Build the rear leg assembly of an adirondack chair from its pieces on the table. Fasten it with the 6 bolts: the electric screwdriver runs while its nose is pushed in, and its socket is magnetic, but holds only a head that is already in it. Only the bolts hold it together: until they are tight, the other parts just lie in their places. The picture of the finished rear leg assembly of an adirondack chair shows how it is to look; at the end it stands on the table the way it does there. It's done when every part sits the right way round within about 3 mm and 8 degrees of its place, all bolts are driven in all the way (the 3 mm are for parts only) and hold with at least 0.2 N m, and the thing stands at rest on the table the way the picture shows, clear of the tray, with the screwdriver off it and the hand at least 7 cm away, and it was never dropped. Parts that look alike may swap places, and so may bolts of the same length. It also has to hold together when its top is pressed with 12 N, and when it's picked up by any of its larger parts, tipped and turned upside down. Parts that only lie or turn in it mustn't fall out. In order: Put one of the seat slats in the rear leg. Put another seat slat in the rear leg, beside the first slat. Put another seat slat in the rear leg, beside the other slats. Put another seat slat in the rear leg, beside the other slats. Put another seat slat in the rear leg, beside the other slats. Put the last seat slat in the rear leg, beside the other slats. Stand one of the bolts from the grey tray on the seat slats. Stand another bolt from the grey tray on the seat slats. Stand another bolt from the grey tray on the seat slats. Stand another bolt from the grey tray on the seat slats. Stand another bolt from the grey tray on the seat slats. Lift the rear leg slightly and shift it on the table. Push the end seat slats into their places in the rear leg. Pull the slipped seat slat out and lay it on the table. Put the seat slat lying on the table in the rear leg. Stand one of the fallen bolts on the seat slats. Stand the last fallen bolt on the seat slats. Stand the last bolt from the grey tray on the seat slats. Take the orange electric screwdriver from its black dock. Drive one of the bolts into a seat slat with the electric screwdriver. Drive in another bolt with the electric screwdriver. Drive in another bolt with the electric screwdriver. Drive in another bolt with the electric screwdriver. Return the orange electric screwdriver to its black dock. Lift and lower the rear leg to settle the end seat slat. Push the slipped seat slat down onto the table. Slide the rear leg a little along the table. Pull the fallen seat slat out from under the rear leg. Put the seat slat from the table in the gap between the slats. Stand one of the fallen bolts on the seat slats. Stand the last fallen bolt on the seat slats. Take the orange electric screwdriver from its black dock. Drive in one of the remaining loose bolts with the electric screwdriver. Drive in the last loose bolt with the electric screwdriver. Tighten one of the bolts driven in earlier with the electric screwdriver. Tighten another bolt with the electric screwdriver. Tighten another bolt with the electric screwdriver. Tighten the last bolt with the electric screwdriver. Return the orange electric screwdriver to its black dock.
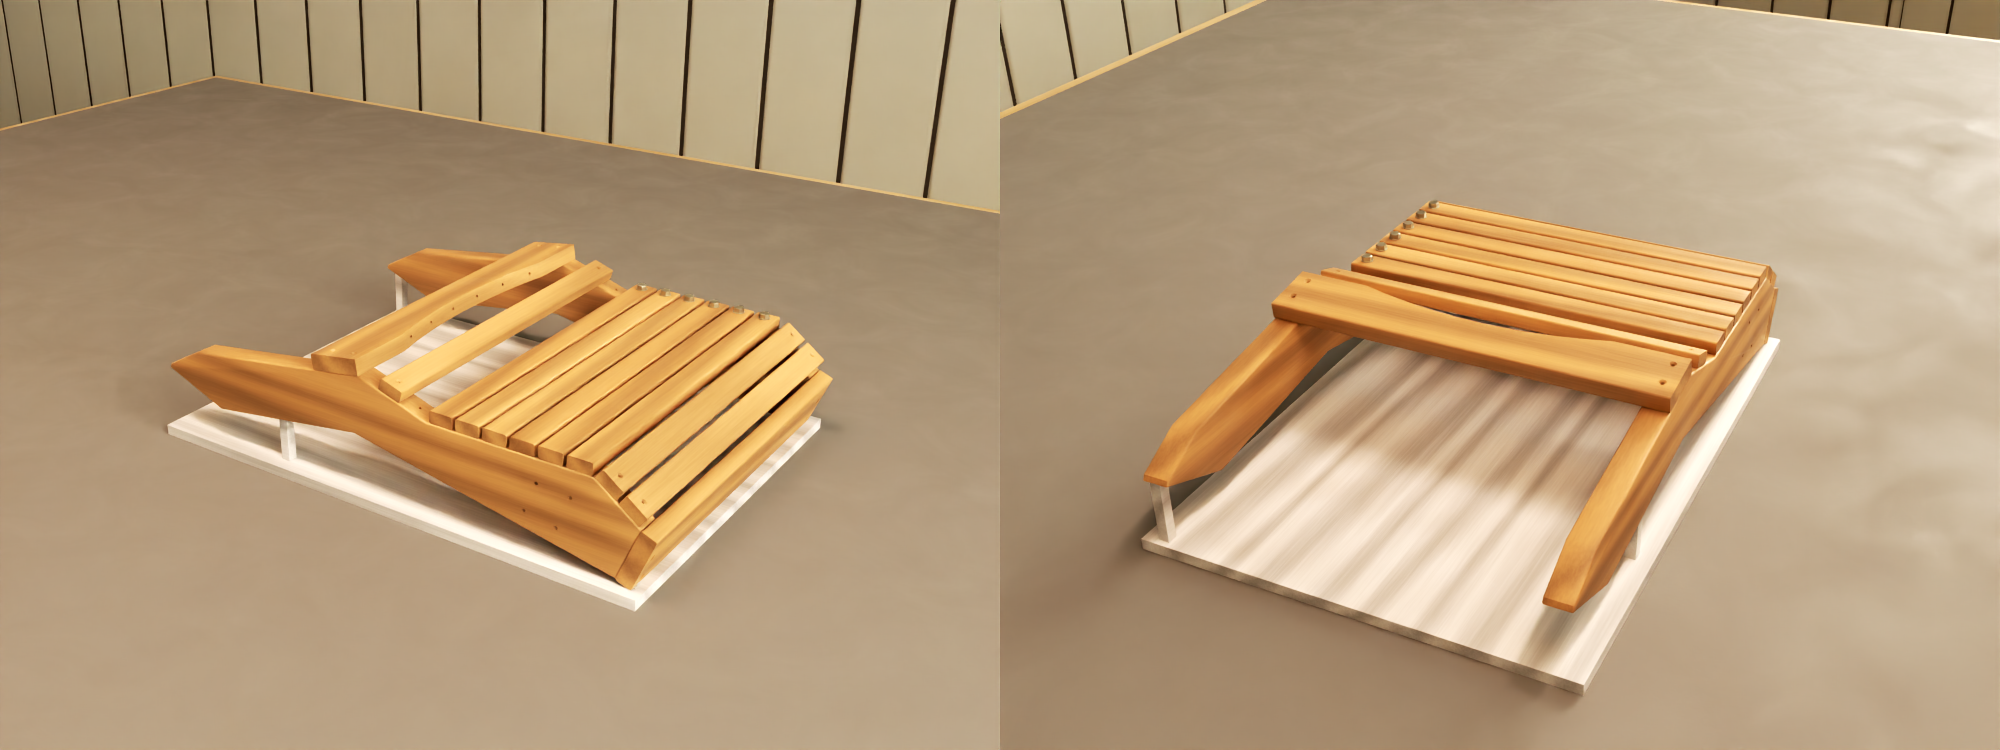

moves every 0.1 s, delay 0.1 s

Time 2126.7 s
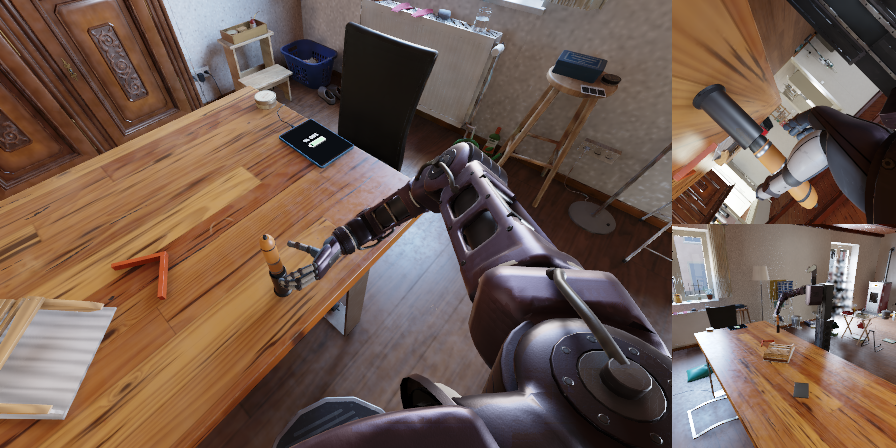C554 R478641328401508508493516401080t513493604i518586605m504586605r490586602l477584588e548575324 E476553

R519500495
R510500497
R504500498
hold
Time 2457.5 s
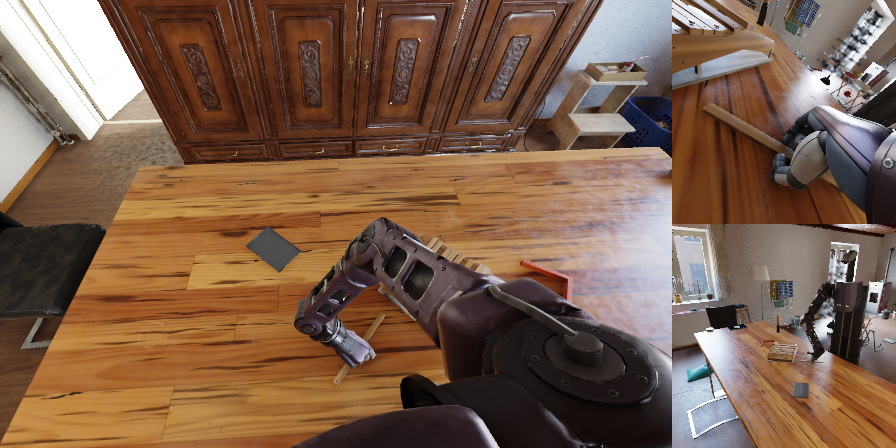C554 R517696298521597515578492438006t515525590i515550592m505537562r492534555l482533550e522600310 E476553

Rt500501499i500498498m500500499
Rt501504498i501495497m500500497r500500498l500500498
Rt500506498i501494497
Rm500500497r500500498
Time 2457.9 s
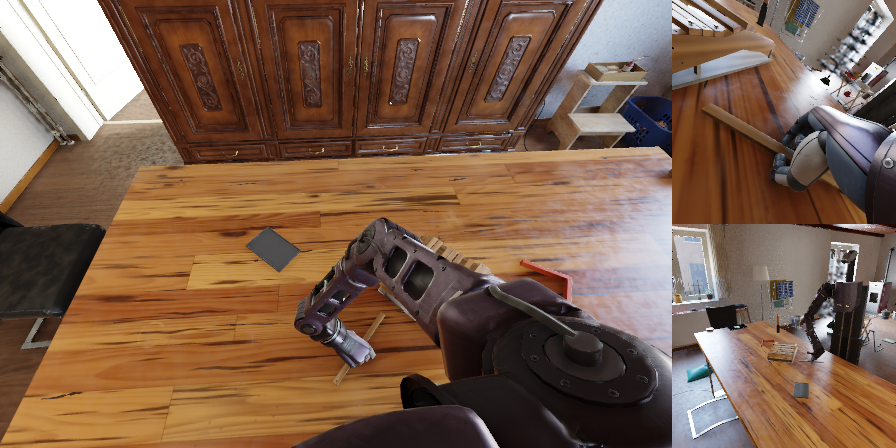C554 R517696298521597515578492438005t515525590i515549591m505537561r492534555l482533549e522600310 E476553

Rt500507497i501493497m500500497r500500498l501500498
Rr500500498
Rm500500497r500500498l501500498
Rr500500498l500500498
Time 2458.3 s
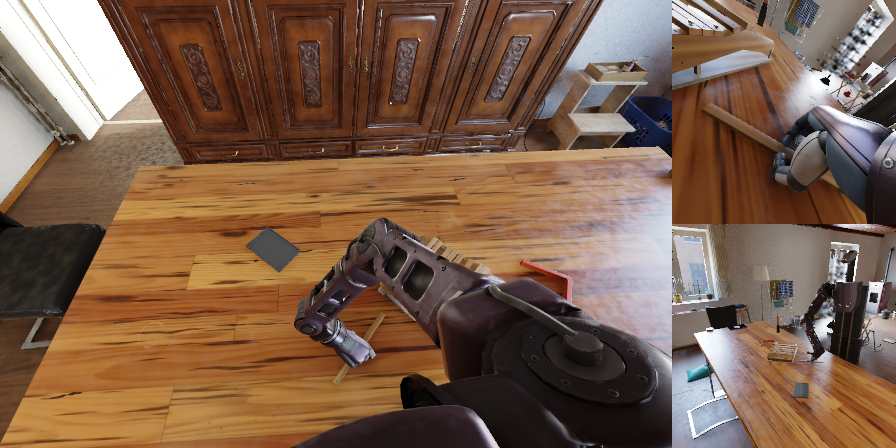C554 R517696298521597515578492438004t515526590i515549592m505537558r492534552l483533547e522600310 E476553

Rm500500497r500500498
Rr500500498l500500498
Rm500500498r500500498
Rm500501498r500501498l500501499
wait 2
R499498499r500501499l500501499
